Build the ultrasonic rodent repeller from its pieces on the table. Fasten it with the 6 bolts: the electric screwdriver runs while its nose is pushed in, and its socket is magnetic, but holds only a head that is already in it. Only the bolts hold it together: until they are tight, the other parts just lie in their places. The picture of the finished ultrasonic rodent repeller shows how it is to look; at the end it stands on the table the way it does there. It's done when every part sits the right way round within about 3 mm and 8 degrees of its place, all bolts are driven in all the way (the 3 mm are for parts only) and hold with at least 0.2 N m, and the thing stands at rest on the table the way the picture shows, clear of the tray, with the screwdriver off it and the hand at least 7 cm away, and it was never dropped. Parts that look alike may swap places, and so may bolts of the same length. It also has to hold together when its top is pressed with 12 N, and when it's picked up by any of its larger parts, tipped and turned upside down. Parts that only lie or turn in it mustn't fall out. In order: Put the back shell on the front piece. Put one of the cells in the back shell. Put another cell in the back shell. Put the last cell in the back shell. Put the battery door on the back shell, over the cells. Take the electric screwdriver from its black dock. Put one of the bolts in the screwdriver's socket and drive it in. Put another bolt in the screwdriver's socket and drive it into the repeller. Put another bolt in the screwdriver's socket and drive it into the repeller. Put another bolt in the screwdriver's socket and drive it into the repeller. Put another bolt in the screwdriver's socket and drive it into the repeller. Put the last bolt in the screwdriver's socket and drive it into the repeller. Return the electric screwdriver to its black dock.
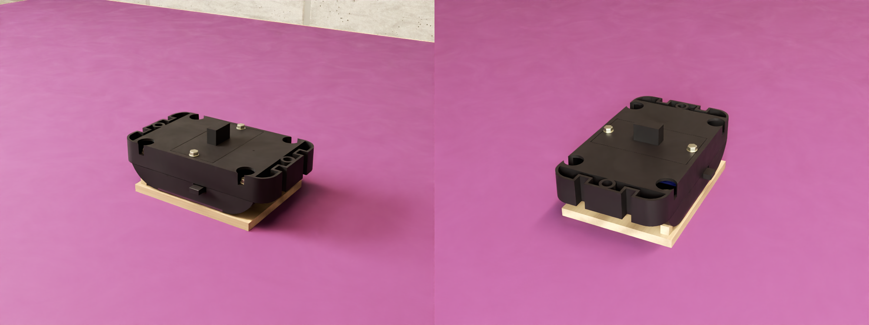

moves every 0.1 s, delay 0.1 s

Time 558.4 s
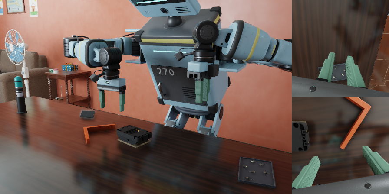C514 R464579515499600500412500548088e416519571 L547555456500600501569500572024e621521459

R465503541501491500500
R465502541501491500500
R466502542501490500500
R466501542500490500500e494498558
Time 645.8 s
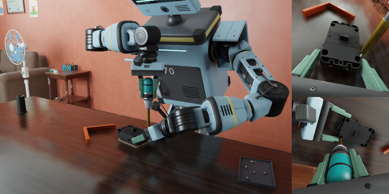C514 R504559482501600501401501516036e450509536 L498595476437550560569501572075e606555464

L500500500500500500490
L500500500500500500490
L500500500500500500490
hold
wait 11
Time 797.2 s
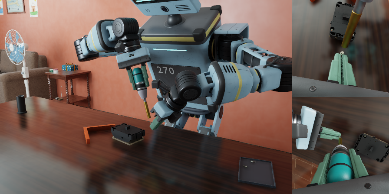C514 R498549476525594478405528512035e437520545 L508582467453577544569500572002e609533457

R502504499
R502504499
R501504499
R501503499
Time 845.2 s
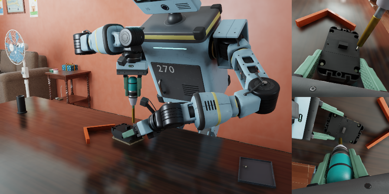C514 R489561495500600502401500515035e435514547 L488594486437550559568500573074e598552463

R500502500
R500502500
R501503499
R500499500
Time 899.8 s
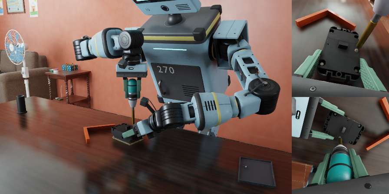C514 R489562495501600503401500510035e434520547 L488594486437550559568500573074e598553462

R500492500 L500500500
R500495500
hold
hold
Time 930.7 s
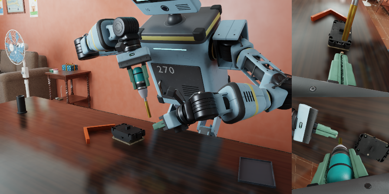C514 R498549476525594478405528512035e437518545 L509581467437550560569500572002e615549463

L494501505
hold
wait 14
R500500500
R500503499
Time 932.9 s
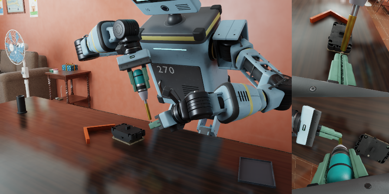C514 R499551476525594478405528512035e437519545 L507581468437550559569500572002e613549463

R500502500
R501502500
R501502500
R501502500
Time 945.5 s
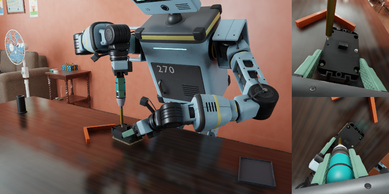C514 R479558484502600500481500598035e435514547 L488593485437550559569500573074e599558466

R500504501
R500504500
R500504500
R500504500
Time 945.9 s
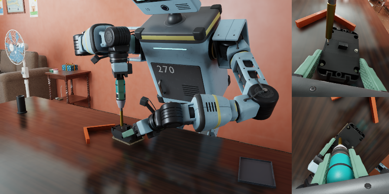C514 R479560484502600500481500598035e435515547 L488593485437550559569500573074e599558466

R500504500
R500503500
R500502501
R500502501
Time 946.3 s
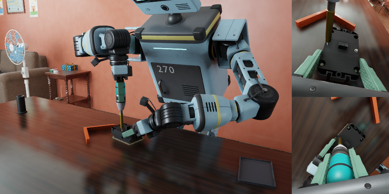C514 R479562484502600500481500598035e435516547 L488593485437550559569500573074e599558466

R500499500
hold
hold
hold
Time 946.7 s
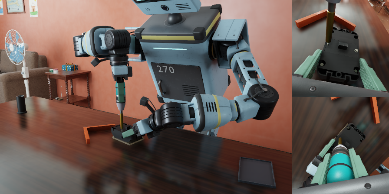C514 R479562484502600500481500598035e434516547 L488593485437550559569500573074e599559466

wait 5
R499500500
R499501500
R499501501
hold
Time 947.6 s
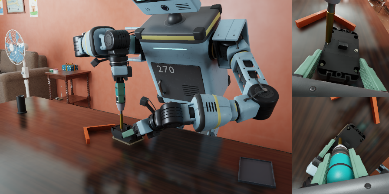C514 R478563484502600500481500598035e434516547 L488593485437550559569500573074e599558466

R499500500
R499501500
hold
R500500500
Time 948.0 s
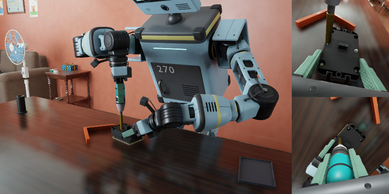C514 R478563484503600500481500598035e434517548 L488593485437550559569500573074e599558466

R500500500
R501501500
hold
R501500500500499501500
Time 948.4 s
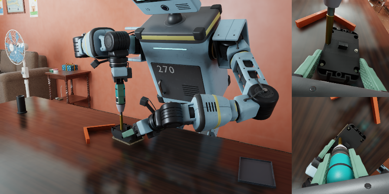C514 R478564484502600500481500598035e434517547 L488593485437550559569500573074e599558466

hold
R500499500500500500500
hold
Re501507499
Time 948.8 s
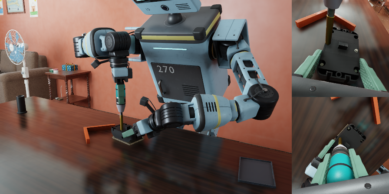C514 R478564484502600500480500598035e434517547 L488593485437550559569500573074e599558466

hold
R500502500
R500504500
R500507500
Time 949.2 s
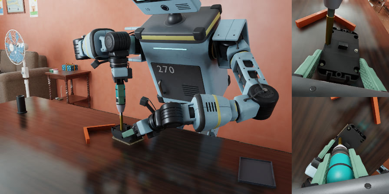C514 R478564484502600500480500598035e435519547 L488593485437550559569500573074e599558466

hold
hold
hold
R500505500
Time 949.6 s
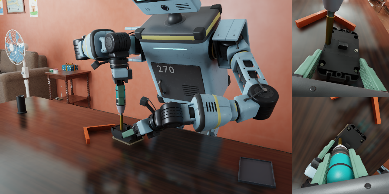C514 R478565484502600500480500598035e435519547 L488593485437550559569500573074e598559466

hold
R500505500
hold
R500505500
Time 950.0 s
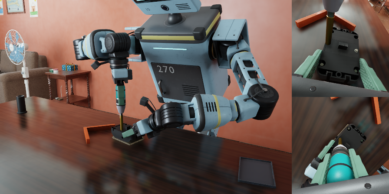C514 R478565484502600500480500598035e435519547 L488593485437550559568500573074e599559466

hold
R500506500
hold
R500505500
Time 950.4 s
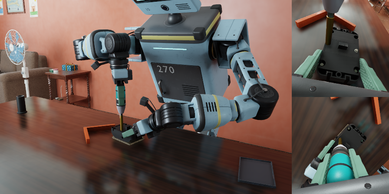C514 R479565484502600500480500598035e435520547 L488593485437550559568500573074e599559466

hold
R500505500
hold
hold
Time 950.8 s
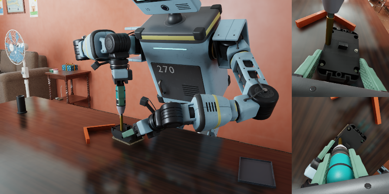C514 R479565484502600500480500598035e435520547 L488593485437550559568500573074e599559466

R500506500
hold
R500505500
hold
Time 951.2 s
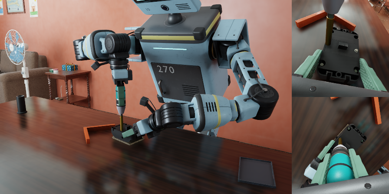C514 R479566484502600500480500598035e435520547 L488593485437550559568500573074e599559466

R500505500
hold
R500506500
hold
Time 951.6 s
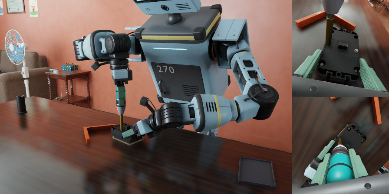C514 R479566484502600500480500598035e435520547 L488593485437550559568500573074e599559466

hold
R500505500
hold
R500505500
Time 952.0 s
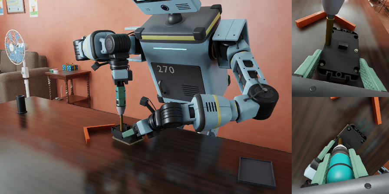C514 R479566484502600501480500598035e435520547 L488593485437550559568500573074e599559466

R500506500
hold
hold
hold
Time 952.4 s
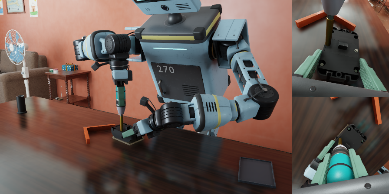C514 R479566484502600500480500598035e435520547 L488593485437550559568500573074e599559466

hold
hold
hold
R500506500
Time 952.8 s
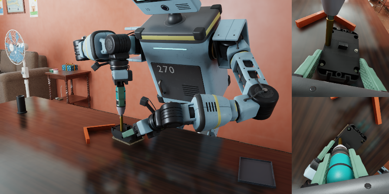C514 R479566484502600501480500598035e435520547 L488593485437550559568500573074e599559466

hold
hold
R500505500
hold
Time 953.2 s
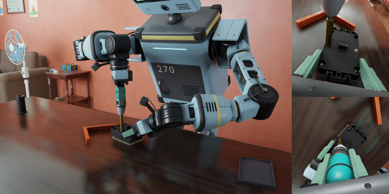C514 R479566484502600500480500598035e435520547 L488593485437550559568500573074e599559466

hold
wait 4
Re503521499
R500505500500499500500
R500504500500497500500 L500502500
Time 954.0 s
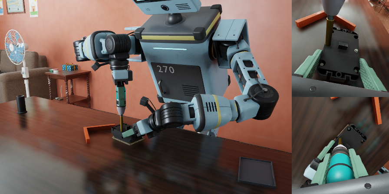C514 R479566484502600500480500598035e435523547 L488593485437550559568500573074e599559466

R499502499500495500500 L500503500
R499500499 L500504500
R499498499
R499496500
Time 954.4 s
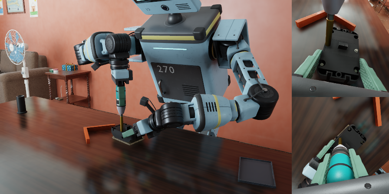C514 R479565484502600501475500597035e436524546 L488593485437550559568500573074e598559466

R500494500
R500488500
R500486500e499486500 L500503500
R500488499 L500502500
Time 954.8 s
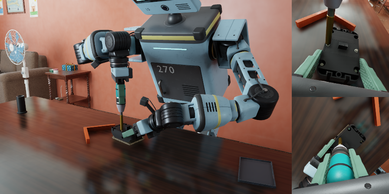C514 R479563484501600501476500597035e436523546 L488593485437550559568500573074e599559466

R499491499e499487501 L500500500
hold
hold
R500499501
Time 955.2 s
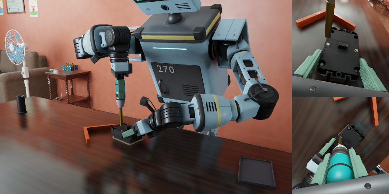C514 R478559484501600500475500597035e435518546 L488593485437550559569500573074e599558466

hold
hold
hold
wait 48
L500500500500500500518
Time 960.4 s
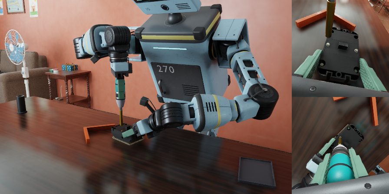C514 R478559484501600501475500597035e435518547 L488593485437550559568500573074e599558466

hold
hold
hold
L500499500
R493493505 L505493496
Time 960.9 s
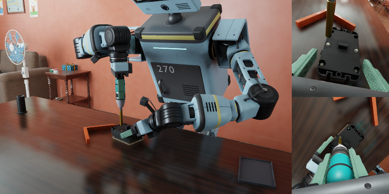C514 R478559484501600501475500597035e435518547 L488594485437550559568500573092e599558466

R484486511 L512484491
R473479518e479481521 L519475483
R466476522e475477528 L523468479
R462472525500501499500e475475532 L525465476
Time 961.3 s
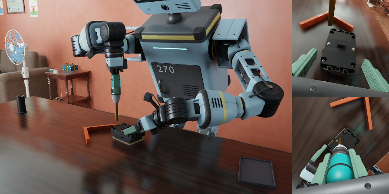C514 R472555488501600500475500597035e430514551 L493587481437550559568500573092e603555464

R462473526e477476533 L526467476e521484495
R460480526 L527468476
R457490528 L528470478
R456493528 L521472480
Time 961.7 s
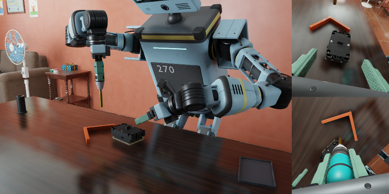C514 R455545500502600501476500597035e420506566 L504574471437550559568500573092e612548462

R455499529501501500500 L516483485
R455499529 L510489490
R457499529e487501538 L507492494
R457499529 L503496498
